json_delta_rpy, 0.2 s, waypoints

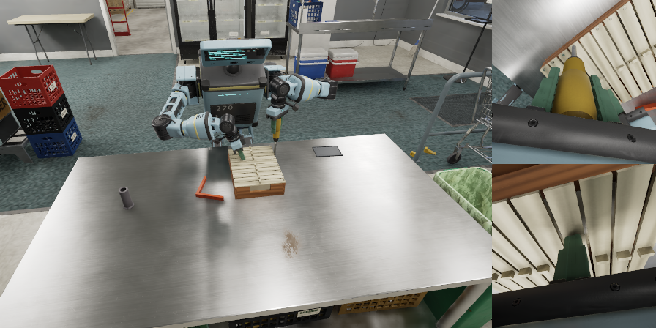R 464 6 852, 1 34 -94, -100 0 -2, 0. L 463 169 999, 0 0 -100, 65 -76 0, 37. Base. Camera 1625 -145 1681, -79 11 -60, 14 99 0

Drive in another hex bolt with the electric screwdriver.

{"right": {"position": {"x": -0.6, "y": 0.3, "z": -4.2}, "rotation": {"roll": -0.5, "pitch": 0.4, "yaw": 0.1}}, "left": {"position": {"x": 0.2, "y": 0.0, "z": 0.9}, "grip": 0.25}}
